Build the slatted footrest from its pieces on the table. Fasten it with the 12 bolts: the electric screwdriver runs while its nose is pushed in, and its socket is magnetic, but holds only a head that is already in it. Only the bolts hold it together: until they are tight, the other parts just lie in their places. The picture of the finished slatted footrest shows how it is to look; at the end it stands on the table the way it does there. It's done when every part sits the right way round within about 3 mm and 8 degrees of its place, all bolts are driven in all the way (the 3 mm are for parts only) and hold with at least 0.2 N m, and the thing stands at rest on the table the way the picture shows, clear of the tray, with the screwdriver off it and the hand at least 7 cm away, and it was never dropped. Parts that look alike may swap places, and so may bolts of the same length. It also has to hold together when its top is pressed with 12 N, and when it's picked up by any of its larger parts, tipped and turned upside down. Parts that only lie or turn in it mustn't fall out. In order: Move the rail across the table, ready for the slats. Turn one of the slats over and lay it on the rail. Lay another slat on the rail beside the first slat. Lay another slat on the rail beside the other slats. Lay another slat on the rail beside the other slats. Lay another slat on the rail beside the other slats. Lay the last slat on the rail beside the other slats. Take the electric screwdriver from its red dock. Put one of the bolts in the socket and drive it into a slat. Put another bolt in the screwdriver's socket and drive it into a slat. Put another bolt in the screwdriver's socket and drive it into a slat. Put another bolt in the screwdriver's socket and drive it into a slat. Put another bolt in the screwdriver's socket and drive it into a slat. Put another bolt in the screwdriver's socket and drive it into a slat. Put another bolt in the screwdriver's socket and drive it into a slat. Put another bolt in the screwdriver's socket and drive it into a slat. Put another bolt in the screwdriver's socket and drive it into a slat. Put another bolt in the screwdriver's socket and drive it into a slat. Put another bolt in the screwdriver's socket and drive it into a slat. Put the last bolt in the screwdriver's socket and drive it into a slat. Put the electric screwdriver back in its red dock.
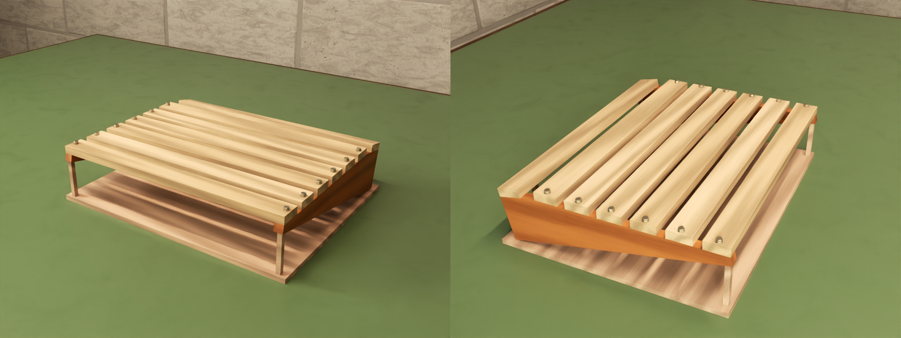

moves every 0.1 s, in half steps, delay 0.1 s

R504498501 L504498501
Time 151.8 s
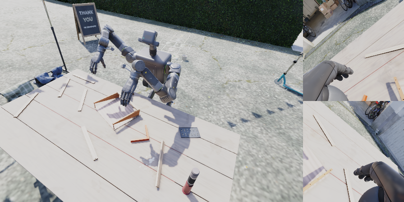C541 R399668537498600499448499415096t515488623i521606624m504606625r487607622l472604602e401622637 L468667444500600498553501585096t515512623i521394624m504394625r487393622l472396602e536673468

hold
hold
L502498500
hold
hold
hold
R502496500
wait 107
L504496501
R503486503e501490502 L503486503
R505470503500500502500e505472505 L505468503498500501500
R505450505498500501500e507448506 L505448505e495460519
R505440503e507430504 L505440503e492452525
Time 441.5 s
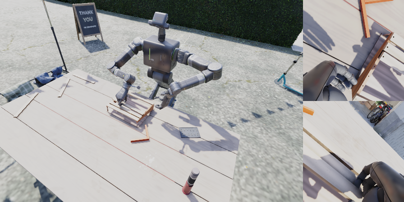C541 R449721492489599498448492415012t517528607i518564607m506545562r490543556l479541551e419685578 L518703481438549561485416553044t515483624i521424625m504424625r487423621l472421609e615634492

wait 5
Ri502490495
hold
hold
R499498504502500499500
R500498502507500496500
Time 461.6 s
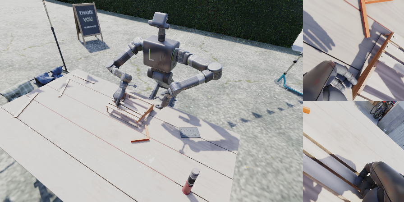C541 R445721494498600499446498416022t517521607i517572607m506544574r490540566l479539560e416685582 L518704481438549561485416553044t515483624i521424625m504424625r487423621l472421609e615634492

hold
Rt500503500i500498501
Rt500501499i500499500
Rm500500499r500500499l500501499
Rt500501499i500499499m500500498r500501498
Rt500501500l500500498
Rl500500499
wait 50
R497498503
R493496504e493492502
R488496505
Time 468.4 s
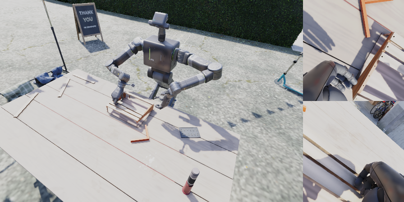C541 R441721495498600499446498416019t518523607i517570607m506544572r490541564l479539558e413683585 L518704481438549561486416553044t515483624i521424625m504424625r487423621l472421609e615634492

R495500505
R503498503
R510498502
R512498501
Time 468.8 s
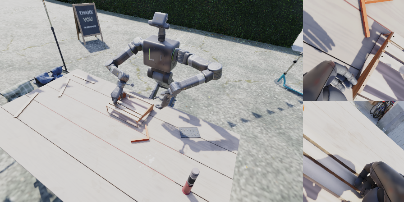C541 R440721496498600499446498416019t517524606i517570607m506544572r490541564l479539558e413684585 L518704481438549561485416553044t515483624i521424625m504424625r487423621l472421609e615634492

R512498501
R510498500
R510498500
R511498499
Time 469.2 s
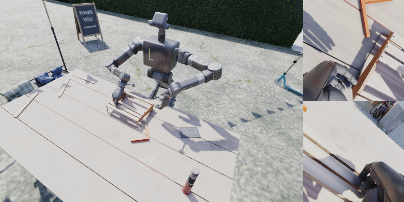C541 R442721496498600499446498416018t517524606i517570607m506544572r490541564l479539558e414684584 L518704481438549561485416553044t515483624i521424625m504424625r487423621l472421609e615634492

R511498499
R509498498
R509498498
R506498500
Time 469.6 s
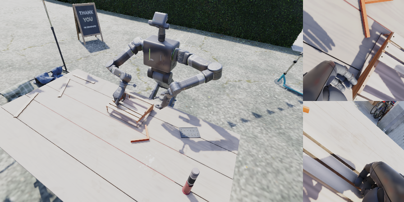C541 R445721495498600499446498416018t517524606i517570607m506544572r490541564l479539558e416685583 L518704481438549561485416553044t515483624i521424625m504424625r487423621l472421609e615634492

R504498501
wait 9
Rt500499500
R500496502t500498500i500501500m500500501r500499501l500500501
R500492502t500497500i500502500m500500502r500499502l500500502
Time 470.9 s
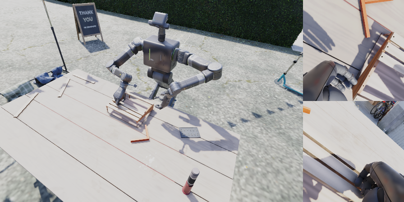C541 R445721494498600499446498416018t517524606i517570607m506544572r490541564l479539558e416685582 L518704481438549561485416553044t515483624i521424625m504424625r487423621l472421609e615634492

R500488502
R499478504
R493470511500498498500
R478462521503496495500
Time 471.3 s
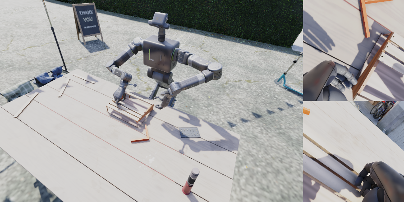C541 R445719494498600499446498416021t517522606i517572607m506544574r490540566l479539560e416684582 L518704481438549561485416553044t515483624i521424625m504424625r487423621l472421609e615634492

R461462533504494491500e462472536
R442466549506490485500
R426476564509486482500
R418484572511484480500
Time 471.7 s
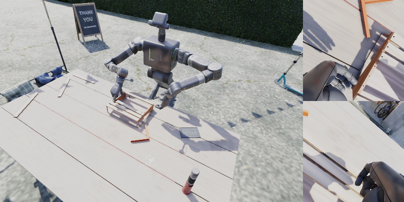C541 R437712502505600502451505413022t517521606i517572607m506544574r490540566l479539560e407678593 L518704481438549561486416553044t515483624i521424625m504424625r487423621l472421609e615634492

R416486574511484480500
R414486573510484478500
R414484571510484478500
R424488565509486482500
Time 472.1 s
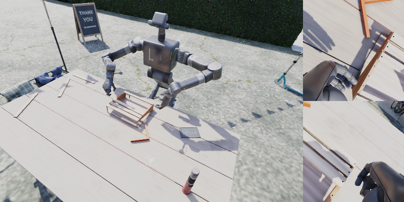C541 R421709517519598511463518409022t517521606i517572607m506544574r490540566l479539560e400672611 L518703481438549561485416553044t515483624i521424625m504424625r487423621l472421609e615634492

R438490557508488485500
R454494542507490489500
R471494526504494491500
R486496513
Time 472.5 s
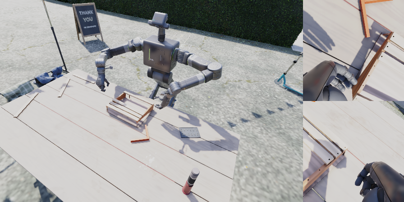C541 R410708526526595517471525407022t517521606i517572607m506544574r490540566l479539560e398668618 L518703481438549561485416553044t515483624i521424625m504424625r487423621l472421609e615634492

hold
hold
hold
hold
hold
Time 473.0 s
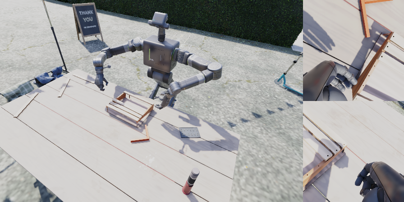C541 R409708528528594518473526407022t517521606i517572607m506544574r490540566l479539560e398668619 L518703481438549561485416553044t515483624i521424625m504424625r487423621l472421609e615634492

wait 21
R504500499500500502500
R511500490499502504500
R524502479497504505500
R539506467496506509500e503508472
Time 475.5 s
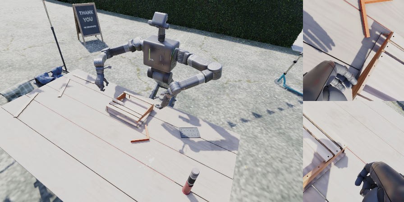C541 R411708526526595517471525408022t517521606i517572607m506544574r490540566l479539560e398669617 L518703481438549561485416553044t515483624i521424625m504424625r487423621l472421609e615634492

R554510456495510513500
R566510442492512516500
R574510436489514518500
R574510436489514518500
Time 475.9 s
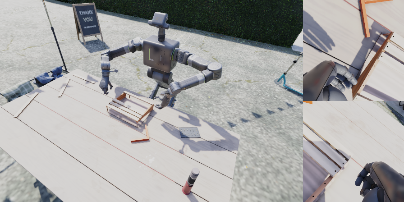C541 R420710516519597512463518409022t517521606i517572607m506544574r490540566l479539560e400671610 L518703481438549561485416553044t515483624i521424625m504424625r487423621l472421609e615634492

R573512438491514518500
R571512439491514518500
R568512441489514518500
R563514448490512516500
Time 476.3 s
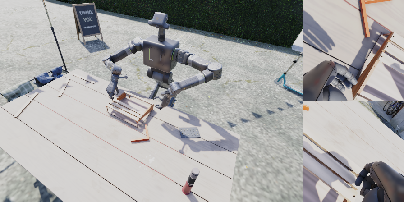C541 R436713502506600503452506413022t517521606i517572607m506544574r490540566l479539560e408679591 L518704481438549561485416553044t515483624i521424625m504424625r487423621l472421609e615634492

R556518456492510515500
R541522469495508511500
R526524480496506507500
R513524491e513506491
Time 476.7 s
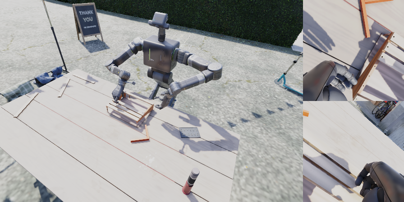C541 R444718494498600499446499416022t517521606i517572607m506544574r490540566l479539560e415683582 L518704481438549561485416553044t515483624i521424625m504424625r487423621l472421609e615634492

R504520499
R500514502
R498510501
hold
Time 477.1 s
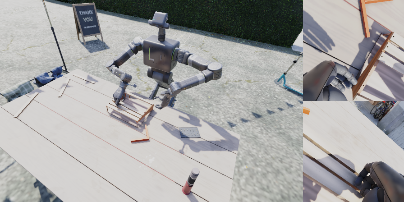C541 R445721494498600499446498416022t517521606i517572607m506544574r490540566l479539560e416684582 L518704481438549561485416553044t515483624i521424625m504424625r487423621l472421609e615634492

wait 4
Rt500503500i500499500
Rt500501500m500500499r500500499l500500499
hold
Rm500500498r500501498l500500498
hold
hold
Rt500501500
hold
hold
hold
Ri500499500
hold
hold
hold
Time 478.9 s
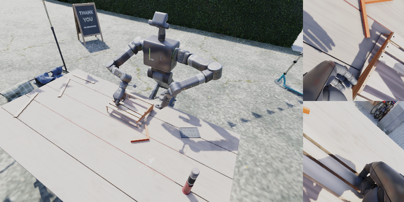C541 R445721493498600499446498416019t517524606i517570607m506544572r490541564l479539558e416684582 L518704481438549561485416553044t515483624i521424625m504424625r487423621l472421609e615634492

Rt500501500
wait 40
Ri500499500
Rt500504499i500496499m500500499r500500499l500500499
Rt500507498i501493498m500500497r500500497l500501498
Rt501509498i501493498m500500497l501501498
Rm500500497r500500497l501501498
R498498501t501509497i501496499m500500497r500500497l501501498
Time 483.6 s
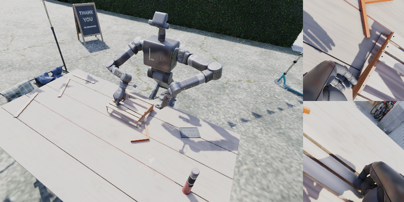C541 R445721494498600499446498416013t517526606i518564605m506544570r490541562l479540556e416684582 L518704481438549561485416553044t515483624i521424625m504424625r487423621l472421609e615634492

Rt501509497i501495499m500500497l500500498
Rt501510497i501494499m500500497r500501497l500500498
Ri501494498m500500497l500500498
R498498500m500500497r500501498l500500498
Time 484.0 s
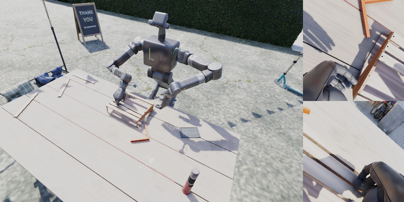C541 R445721494498600499446498416012t517527607i518565606m506544566r490541559l479541554e416684582 L518703481438549561486416553044t515483624i521424625m504424625r487423621l472421609e615634492

R498496500m500501498r499501498l500501498
R498494500
R498492500t501509496m500501499
R498490501t501511495i501492497
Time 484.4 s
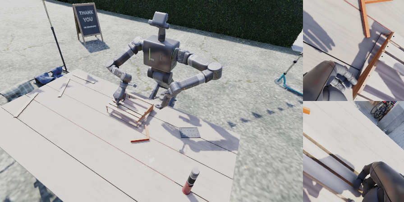C541 R445721494498600499446498416012t517528607i518565607m506545563r490542556l479542551e416684582 L518704481438549561485416553044t515483624i521424625m504424625r487423621l472421609e615634492

Rr500501500
hold
Ri501491496
hold
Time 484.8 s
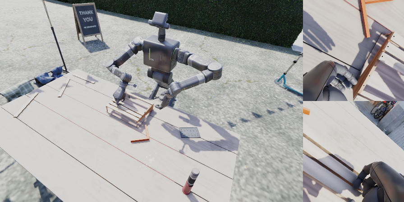C541 R445720494498600499446498416012t517528607i518565608m506545562r490543556l479542551e416684582 L518704481438549561485416553044t515483624i521424625m504424625r487423621l472421609e615634492

Rt501510496
hold
hold
hold
hold
hold
hold
R500496502i502491495
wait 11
Ri501490494
hold
hold
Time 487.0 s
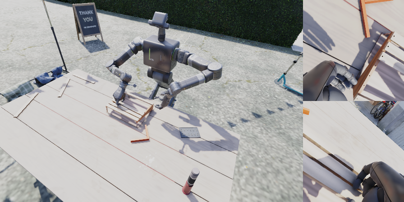C541 R445720493498600499446498416012t517528607i518565608m506545562r490543556l479542551e416684582 L518704481438549561485416553044t515483624i521424625m504424625r487423621l472421609e615634492

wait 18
Rt501509496
hold
hold
hold
hold
hold
hold
hold
R500498502
R500500502
R500502502i502490494
R500504502
